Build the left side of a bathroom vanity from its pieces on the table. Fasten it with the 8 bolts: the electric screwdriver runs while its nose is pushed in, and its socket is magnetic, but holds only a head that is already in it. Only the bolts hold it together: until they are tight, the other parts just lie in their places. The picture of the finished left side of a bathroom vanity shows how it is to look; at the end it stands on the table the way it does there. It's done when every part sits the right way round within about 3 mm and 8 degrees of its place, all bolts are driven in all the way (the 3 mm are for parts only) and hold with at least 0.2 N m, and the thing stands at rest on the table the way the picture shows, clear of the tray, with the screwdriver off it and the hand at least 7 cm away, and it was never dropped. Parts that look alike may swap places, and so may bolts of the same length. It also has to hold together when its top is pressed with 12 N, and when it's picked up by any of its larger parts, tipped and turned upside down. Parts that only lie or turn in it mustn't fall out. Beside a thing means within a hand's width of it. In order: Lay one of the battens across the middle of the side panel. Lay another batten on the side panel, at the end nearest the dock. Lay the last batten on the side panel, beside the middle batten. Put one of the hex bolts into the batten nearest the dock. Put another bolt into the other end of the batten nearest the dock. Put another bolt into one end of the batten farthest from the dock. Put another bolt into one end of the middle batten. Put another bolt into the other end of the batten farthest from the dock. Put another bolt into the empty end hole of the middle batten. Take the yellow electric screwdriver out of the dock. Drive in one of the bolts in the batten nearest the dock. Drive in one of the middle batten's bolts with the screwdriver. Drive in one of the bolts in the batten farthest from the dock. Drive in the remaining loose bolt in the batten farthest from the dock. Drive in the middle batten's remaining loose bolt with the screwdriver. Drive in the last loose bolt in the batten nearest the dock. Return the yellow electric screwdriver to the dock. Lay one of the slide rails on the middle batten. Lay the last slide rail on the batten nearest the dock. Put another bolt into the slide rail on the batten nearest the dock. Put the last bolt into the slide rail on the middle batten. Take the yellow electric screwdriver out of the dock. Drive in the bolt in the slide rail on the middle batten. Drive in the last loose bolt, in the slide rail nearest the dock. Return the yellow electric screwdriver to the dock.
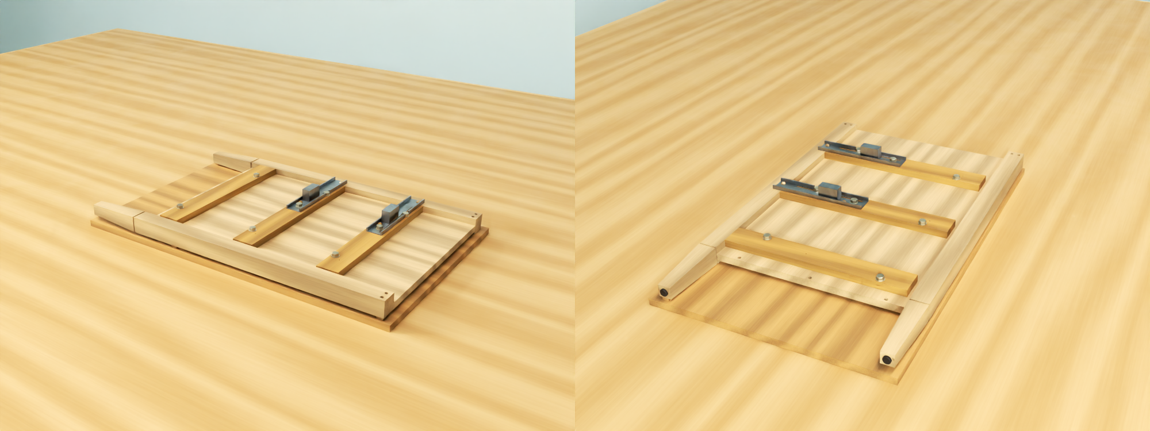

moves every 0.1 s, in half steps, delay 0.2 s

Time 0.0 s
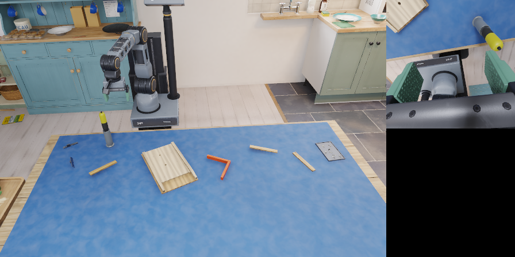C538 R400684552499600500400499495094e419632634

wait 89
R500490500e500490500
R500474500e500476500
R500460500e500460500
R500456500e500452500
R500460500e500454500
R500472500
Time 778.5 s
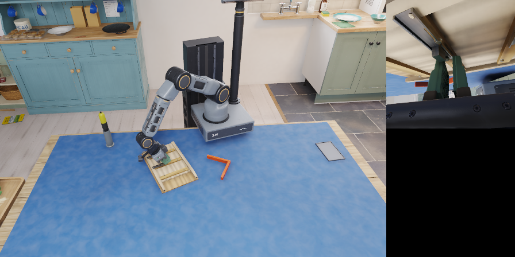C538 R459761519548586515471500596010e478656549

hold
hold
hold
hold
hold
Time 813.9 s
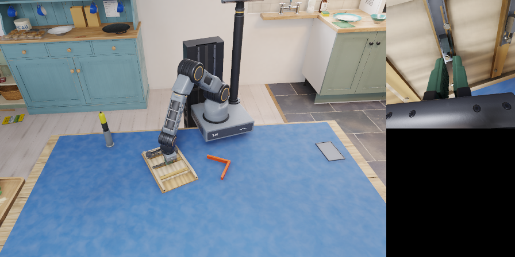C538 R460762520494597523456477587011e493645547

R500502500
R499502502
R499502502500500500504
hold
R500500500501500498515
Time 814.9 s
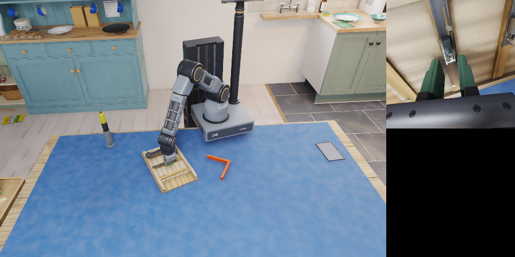C538 R460763519494597523456477587023e492645547

hold
hold
hold
hold
hold
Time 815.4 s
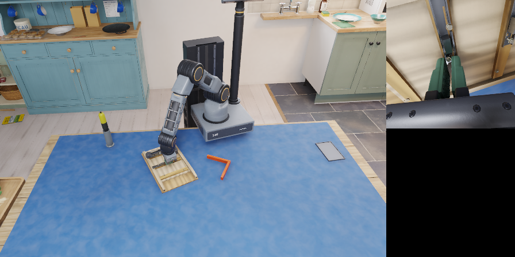C538 R460763519494597523456477587008e493645547

hold
hold
hold
hold
hold
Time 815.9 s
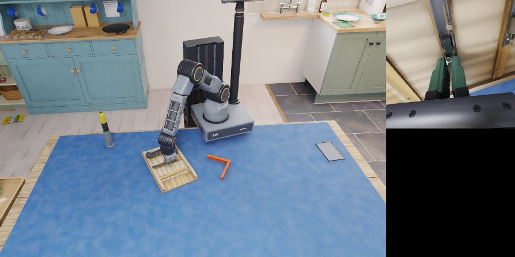C538 R460763519494597523456477587008e493645547

hold
hold
hold
hold
hold
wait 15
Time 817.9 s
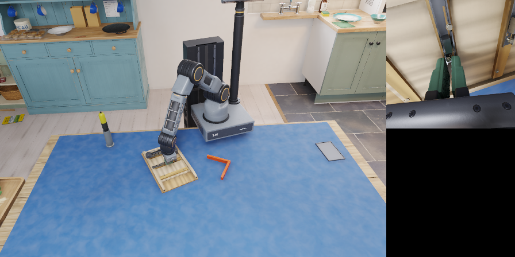C538 R460763519494597523456477587008e493645547

hold
hold
hold
hold
hold
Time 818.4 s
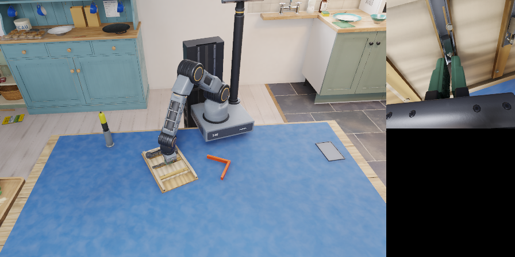C538 R460763519494597523456477587007e493645547

hold
hold
hold
hold
hold
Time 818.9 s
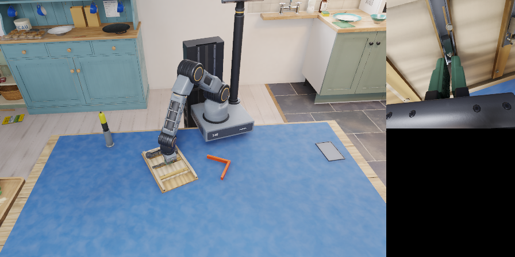C538 R460763519494597523456477587007e493645547

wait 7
R500498500
hold
R500498500
R500498500
hold
hold
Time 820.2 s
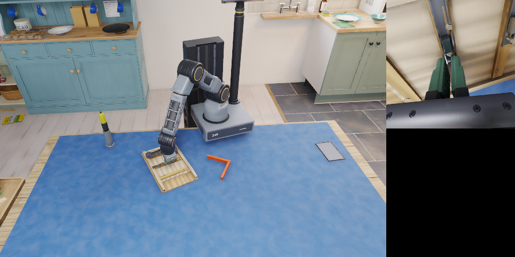C538 R460763519494597523456477587007e493645547

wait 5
R500502500
R499504502
hold
hold
hold
hold
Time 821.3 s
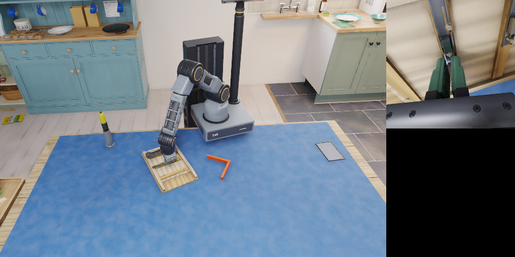C538 R460763519494597523456477587007e493645547

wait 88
R500498500500502500533
R502488501
R502480501498500496500
R503478502493500487500
R502482504489500479500
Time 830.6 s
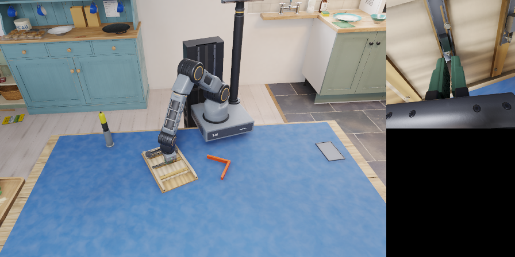C538 R460761519494597522457477587007e493645547

R502484504486502476500
R503488502486502476500
R503490502491502480500
R502492501494502485500
R502496501496500492500
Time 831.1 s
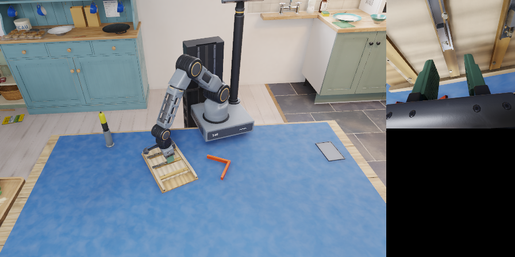C538 R461757521513598512455495589040e491642552

hold
hold
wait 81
R498502499498500503471
R494506498494500511500
R492510497492500517500
